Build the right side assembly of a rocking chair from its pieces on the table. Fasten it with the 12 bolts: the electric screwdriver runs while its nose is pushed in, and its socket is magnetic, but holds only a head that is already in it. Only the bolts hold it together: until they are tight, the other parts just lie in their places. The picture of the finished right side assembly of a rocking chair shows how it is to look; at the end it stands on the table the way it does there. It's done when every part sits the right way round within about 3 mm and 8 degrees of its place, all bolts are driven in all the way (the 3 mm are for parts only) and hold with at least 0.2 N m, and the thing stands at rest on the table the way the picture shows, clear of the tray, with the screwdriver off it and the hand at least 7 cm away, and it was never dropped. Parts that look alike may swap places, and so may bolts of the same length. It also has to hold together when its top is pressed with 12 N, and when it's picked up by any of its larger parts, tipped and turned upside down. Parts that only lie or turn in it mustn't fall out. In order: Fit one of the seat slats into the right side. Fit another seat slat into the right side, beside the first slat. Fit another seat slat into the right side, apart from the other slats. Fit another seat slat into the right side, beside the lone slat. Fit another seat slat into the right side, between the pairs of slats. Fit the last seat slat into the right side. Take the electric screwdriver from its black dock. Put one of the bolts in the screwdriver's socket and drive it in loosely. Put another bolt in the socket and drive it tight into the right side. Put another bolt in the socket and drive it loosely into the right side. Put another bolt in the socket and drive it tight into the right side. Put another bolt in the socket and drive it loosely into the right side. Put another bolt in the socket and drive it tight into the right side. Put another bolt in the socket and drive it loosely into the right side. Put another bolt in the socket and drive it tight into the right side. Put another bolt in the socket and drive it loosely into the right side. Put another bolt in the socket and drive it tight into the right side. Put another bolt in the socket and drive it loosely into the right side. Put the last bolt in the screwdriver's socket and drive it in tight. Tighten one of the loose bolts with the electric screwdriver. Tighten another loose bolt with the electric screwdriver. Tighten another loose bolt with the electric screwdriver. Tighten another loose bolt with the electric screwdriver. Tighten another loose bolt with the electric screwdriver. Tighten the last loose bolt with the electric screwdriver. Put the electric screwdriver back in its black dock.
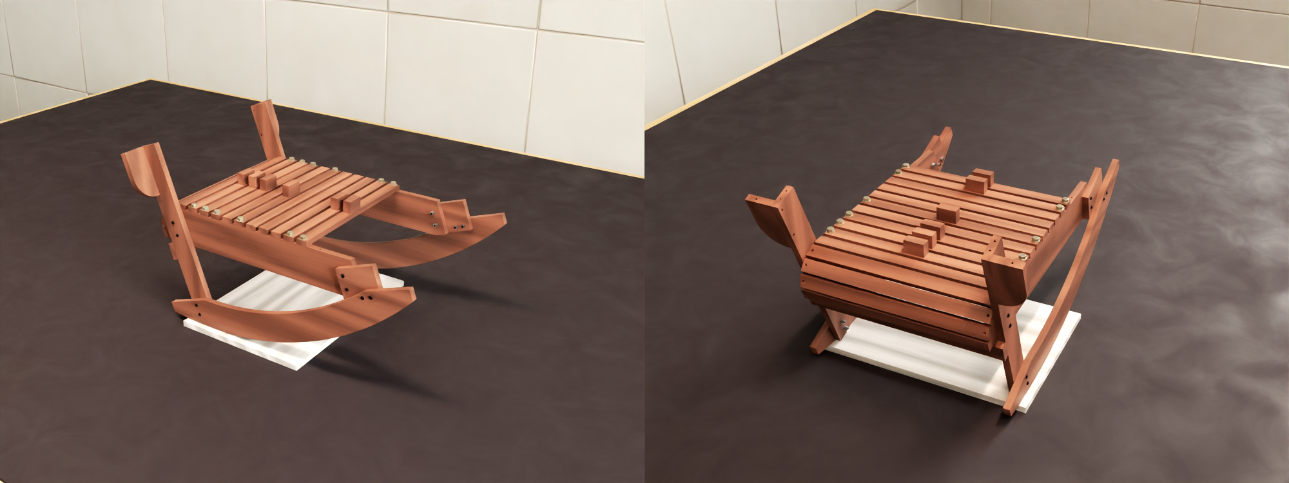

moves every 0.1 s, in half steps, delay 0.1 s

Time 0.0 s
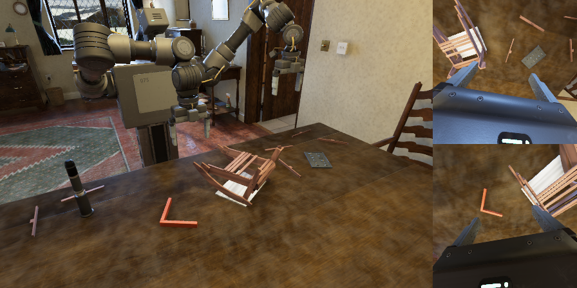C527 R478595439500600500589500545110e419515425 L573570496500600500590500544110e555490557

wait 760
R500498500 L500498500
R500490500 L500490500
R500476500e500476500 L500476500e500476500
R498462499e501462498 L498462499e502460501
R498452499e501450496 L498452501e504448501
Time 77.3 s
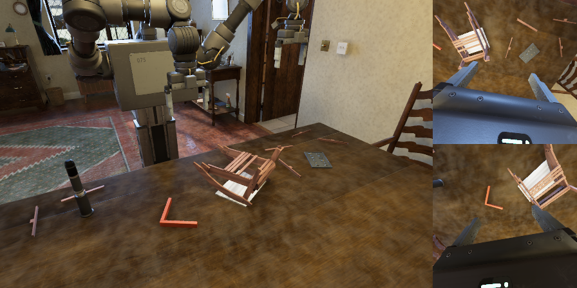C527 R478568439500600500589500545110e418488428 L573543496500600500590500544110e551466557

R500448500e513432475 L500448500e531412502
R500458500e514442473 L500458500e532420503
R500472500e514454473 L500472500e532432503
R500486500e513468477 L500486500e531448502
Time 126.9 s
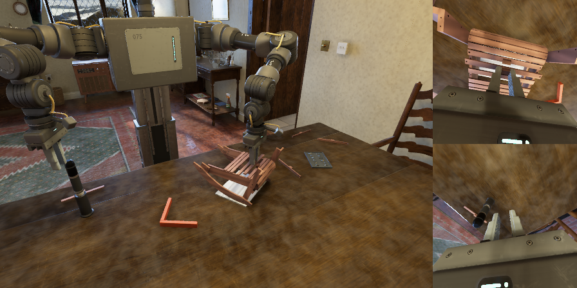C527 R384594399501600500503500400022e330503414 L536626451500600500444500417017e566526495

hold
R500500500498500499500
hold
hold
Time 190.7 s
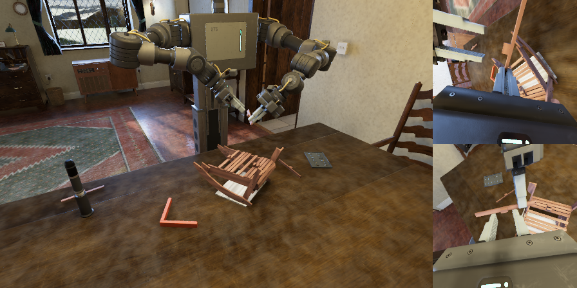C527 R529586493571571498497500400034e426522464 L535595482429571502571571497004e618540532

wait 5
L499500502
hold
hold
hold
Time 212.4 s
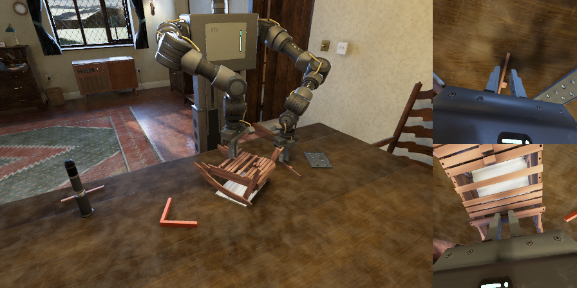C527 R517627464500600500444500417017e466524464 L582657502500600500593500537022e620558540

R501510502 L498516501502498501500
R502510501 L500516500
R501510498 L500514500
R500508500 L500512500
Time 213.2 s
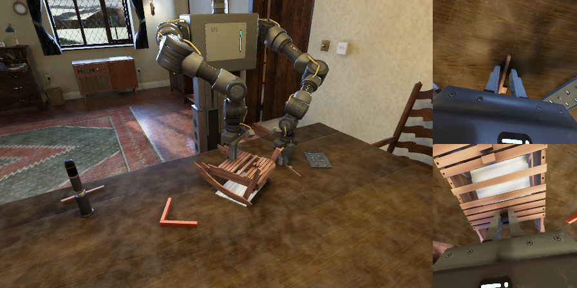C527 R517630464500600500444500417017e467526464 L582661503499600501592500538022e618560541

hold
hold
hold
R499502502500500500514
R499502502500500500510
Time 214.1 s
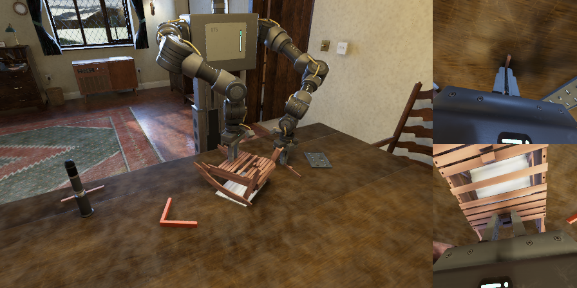C527 R517630464500600500444500417027e467526464 L582661502500600500592500538004e618560541

L499472502
R500488500 L499460502501506502500
R502472501500498500507 L499458502501516504500
R504458509500494494500 L498454499500530506500e521462498
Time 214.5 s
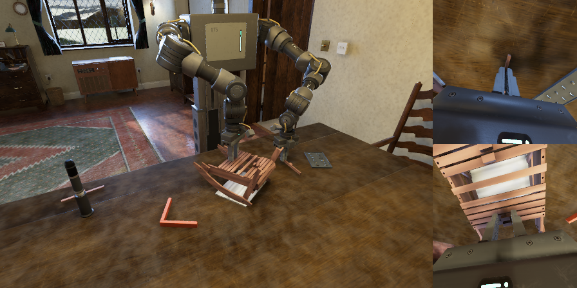C527 R517629464500600500444500417027e466526464 L582655503499600500593501536004e620558541

R505450520499490483500 L498452499499544510500
R506436537497482472500 L496448499497554512500
R506426552496474463500e411462492 L496450501496556513500
R509416558493468457500 L496448501494556513500
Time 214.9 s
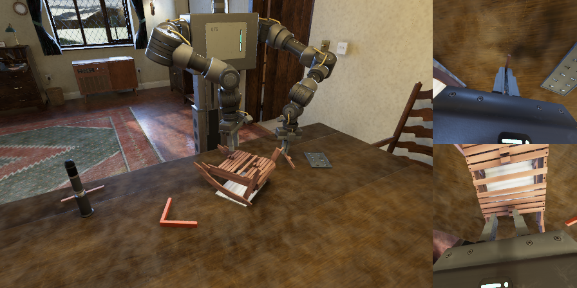C527 R518619468510599499451504413034e458520462 L581647502493600500599507510004e625550541

R508412560490468454500 L498450501494556513500
R510414561488468453500 L495452503492556512500
R515412558486470454500 L497448497492556512500
R513414556485472456500 L494450498490554512500
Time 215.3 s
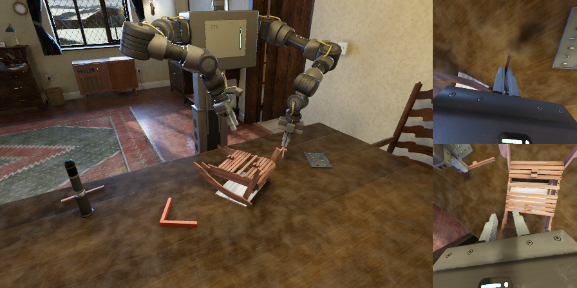C527 R520599482545589498477509403034e438515462 L580635503483599500592516465004e630542542

R513416558483474456500e420510517 L492452498490556514500
R518438547486478463500 L490452497488556513500
R526470534489486474500 L488454497486554513500
R528502518494492486500 L487458494484554514500
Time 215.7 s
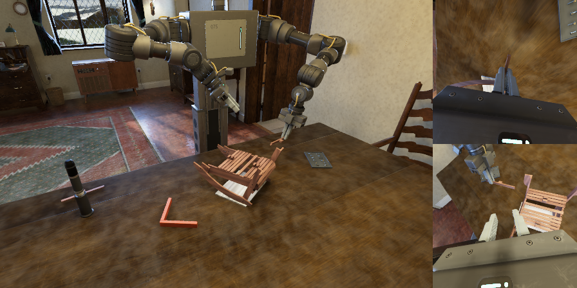C527 R523585491566575498494503400034e423516465 L579626502475597501572519434004e633535543

R529518508 L486462492484554514500
R520516502 L482462489484554514500
L478462490482552512500
L476462491480552513500
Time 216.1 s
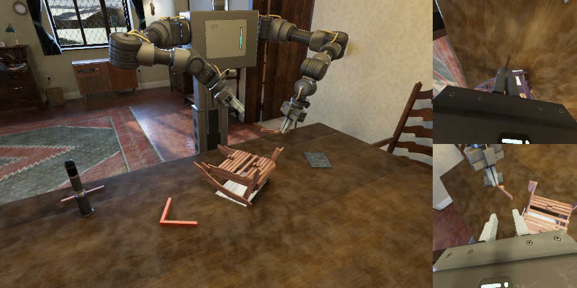C527 R529587494570571498497500400034e425522465 L575617500465594501536515408004e635530544

L474464491480552513500
L474468489478552512500e500478492
L471470486475550514500
L468472487475550514500
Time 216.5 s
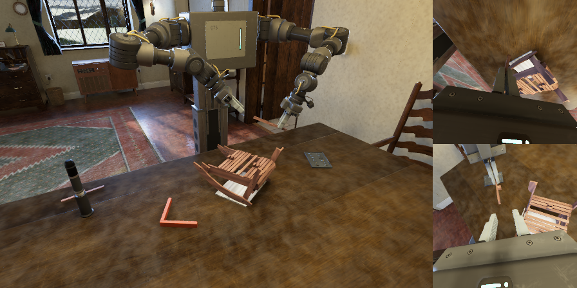C527 R528587494571571498497500400034e425522465 L570610498459591501503503400004e635525543

L467470485475550514500
L465476484473550513500
L463478483471550513500
L460480478471548513500
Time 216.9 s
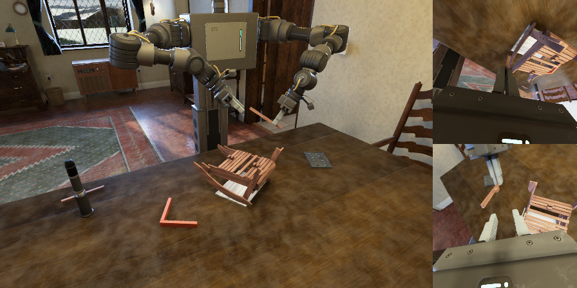C527 R528587494571571498497500400034e425522465 L563604495450586502464481409004e634523541

L458482478471546513500
L456484477469546514500e481490480
R500500500 L455484477467546514500
L453484476465546513500
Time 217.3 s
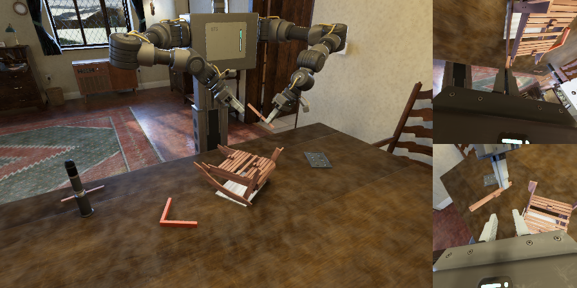C527 R528587494571571498497500400034e425522465 L554601490442582502440459432004e630521537

L452486480465544513500
L454484479465542515500
L452484478465542515500
L456484477465540513500
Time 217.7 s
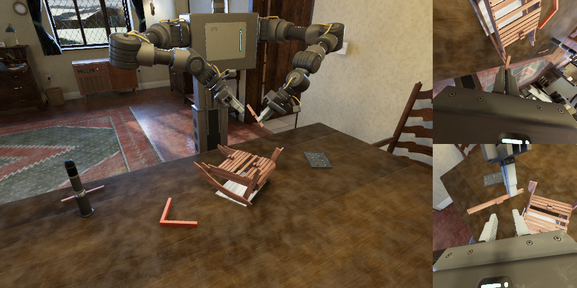C527 R528587494571571498497500400034e425522465 L544597486435576502428440466004e626521533

L456486479466538511500
L467490485471530508500
L476496491479520507500
L489498495490510506500
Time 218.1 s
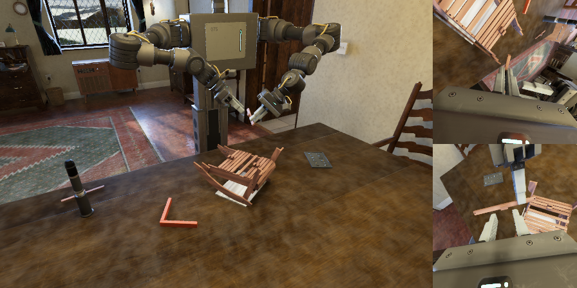C527 R528587494571571498497500400034e425522465 L536595482431572502428431498004e621521530

hold
hold
hold
hold
hold
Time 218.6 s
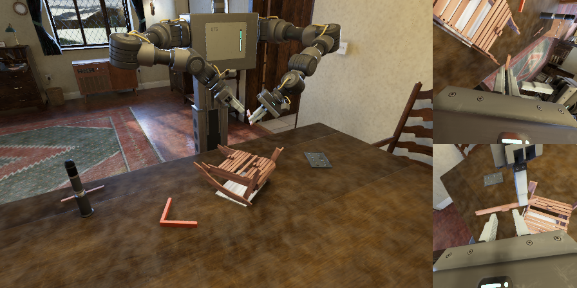C527 R528587494571571498497500400034e425522465 L536595482429571502430429502004e620521529

L500500500
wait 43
R507506498
R515514498
R521522498
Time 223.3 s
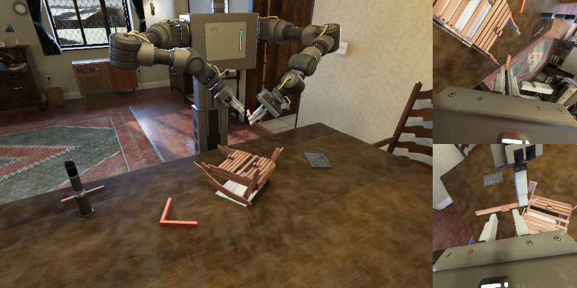C527 R529587494571571498497500400034e426523465 L535595482429571502429429502004e620521529

R524522496
R522518496
R517514499
R510512501
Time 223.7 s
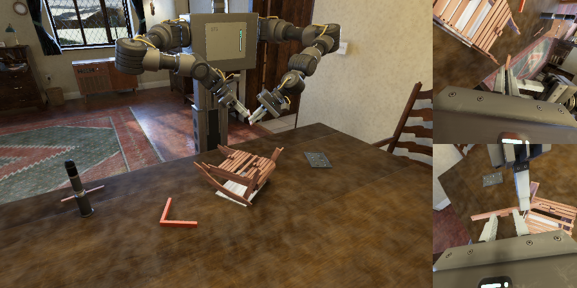C527 R533591493571571498497500400034e430527464 L535595482429571502429429502004e620521529

R508510500
R506508500
R504502501500500500466
hold
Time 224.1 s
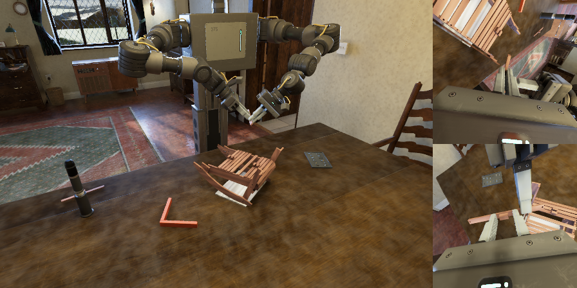C527 R535594493571571498497500400034e432529464 L535595482429571502429429502004e620521529

hold
hold
hold
R501500498500500500500
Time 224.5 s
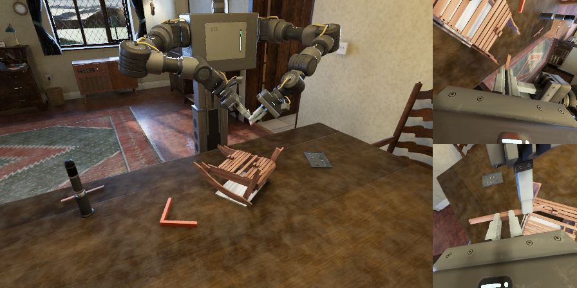C527 R535594493571571499498500400017e432529464 L535595482429571502429429502004e620521529

hold
hold
L499500502500500500518
hold
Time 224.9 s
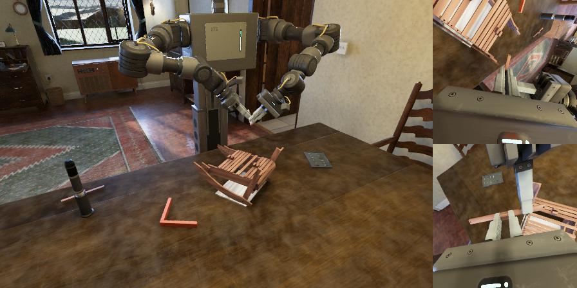C527 R535594493571571499498500400017e432529464 L536595482429571502429429502004e620521529

hold
hold
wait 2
L500498500
L510488501
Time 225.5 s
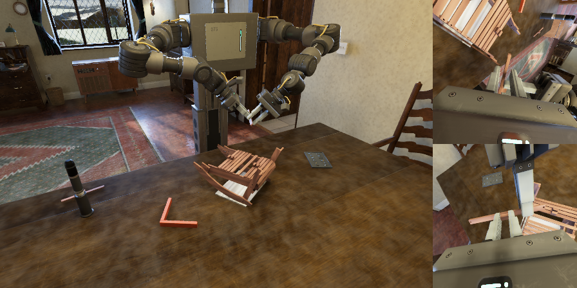C527 R535594493571571498498500400017e432529464 L535595482429571502429429502022e620521529

R498500501 L523478500501500498500
R488492499 L548482505506494493500
R479486492503502505500e486470498 L568496515511488489500
R479500471509510519500 L582520525517480482500
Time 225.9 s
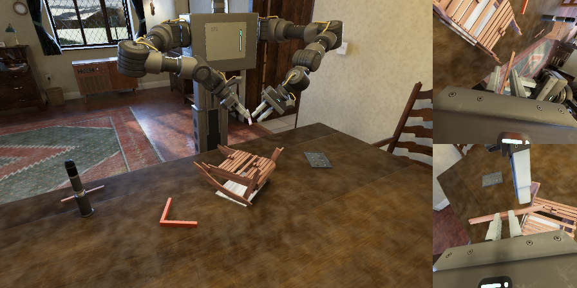C527 R534593492571571499497501400017e431528464 L542592482431573502427431498022e623518531

R485524448515520535500 L586542534521476477488
R490542431519526545500 L590556536522472475500
R494548419519530549500 L590558536522470475500e526498524
R496548418515532550500 L588556533520468474500
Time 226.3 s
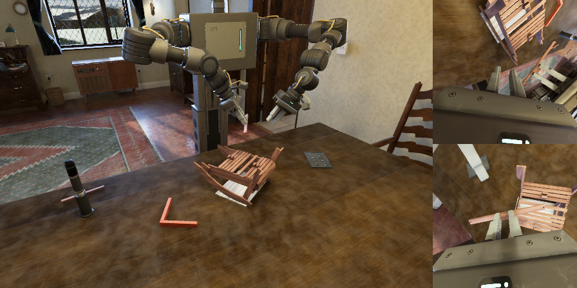C527 R531598482551586499482509402017e438518462 L560601489443582501420445475012e630517537

R496546418513534551500 L588554535518468474500
R494546424509534550500e614482509 L587554537518466474500
R491550427507534548500 L587554537516466473500e521508521
R493552442503528540500 L590554536513466475500
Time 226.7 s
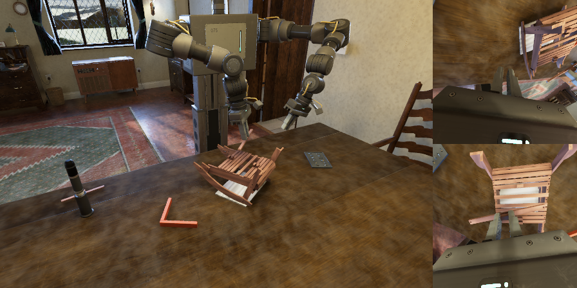C527 R529608465518598500456508410017e459514462 L578612496459591501421465450010e635518542

R493554457500520529500 L590552534511466474500
R495560474500510516500 L588556535511464474500
R496562484498504506500 L585552536509464474500
R498552493 L585552536507464475500e514516518
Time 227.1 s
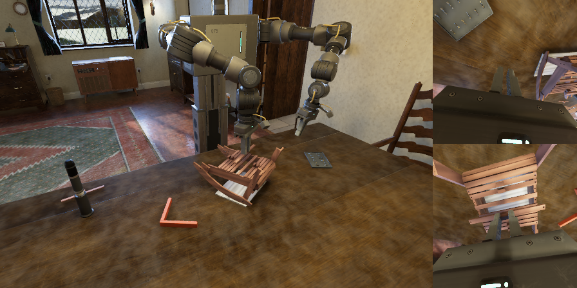C527 R529618457500600500445500417017e475519466 L594622502473596501430481432010e640521547

R499536498 L585552536507464475500
R500520500 L582550533505464474500
L576548534503466476500
L558534524499474481500
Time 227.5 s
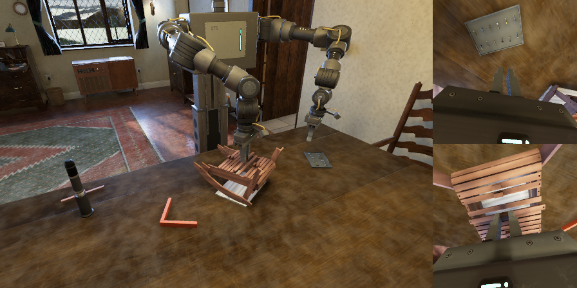C527 R528627456500600499445499417017e478524467 L614634510493600501450497413010e642525551

L539522515499484487500
L519510507500492494500
L506502502
hold
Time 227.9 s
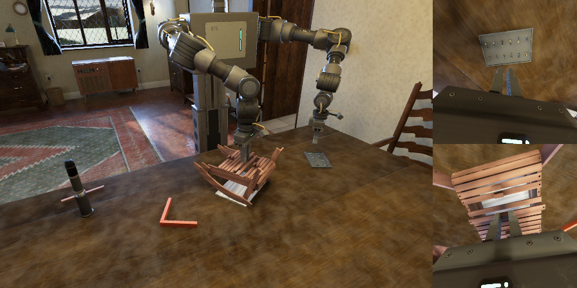C527 R528626456500600499445499417017e478524467 L621638513500600500460500408010e644528553

hold
hold
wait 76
R499502502
R499506502502500501500
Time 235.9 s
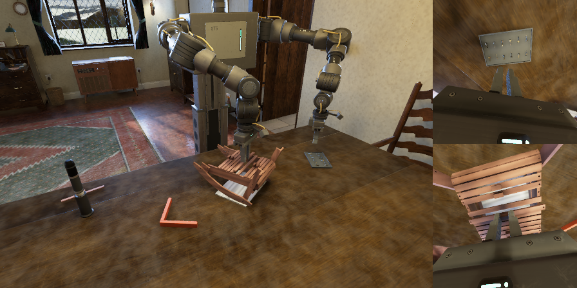C527 R528626456500600499445499417017e477524467 L621638513500600500460500408010e644528553

R499510502
R499512502
R499510502501500498500
R499508502
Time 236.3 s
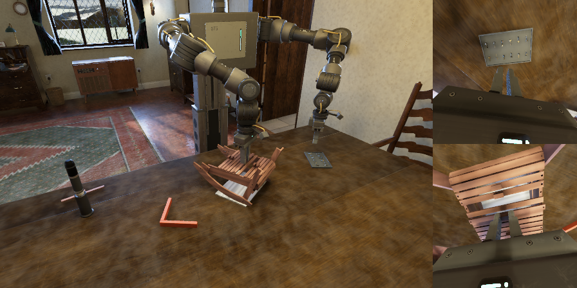C527 R528628457500600500445500417017e478525467 L621638513500600500460500408010e644528553

R500506500
R500506500
hold
R502502501500500500514
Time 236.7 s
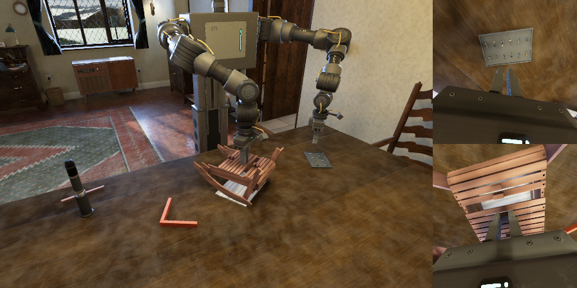C527 R528630457501600500444501417017e478526467 L621638513500600500460500408010e644528553

R502500501500500500510
hold
hold
hold
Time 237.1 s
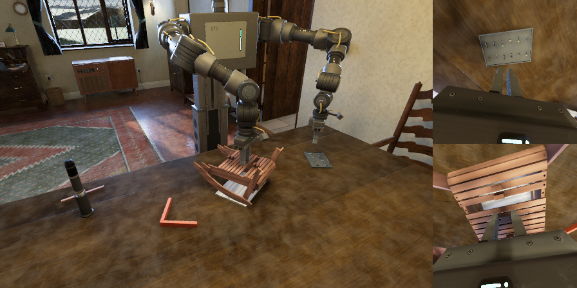C527 R528630457501600500444500417027e478527467 L621638513500600500460500408010e644528553

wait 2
R498488499
R498474499500500500507
R498456501
R493444502500502500500
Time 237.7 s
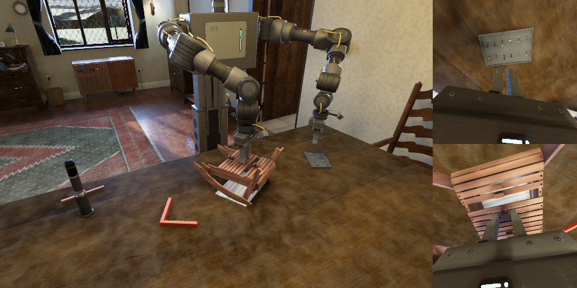C527 R528627457501600500445500417027e477525467 L621638513500600500460500408010e644528553

R475432501500506500500
R450428501500506500500
R424440497502506501500
R406458494502506501500
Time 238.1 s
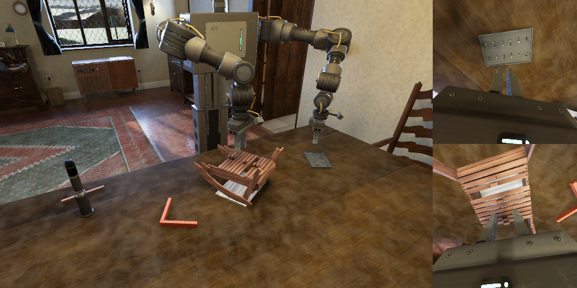C527 R523614457501600499442500418034e470516464 L621638513500600500460500408010e644528553

R395478496502506501500
R392488499500506500500
R390496498
R392500499501504502500
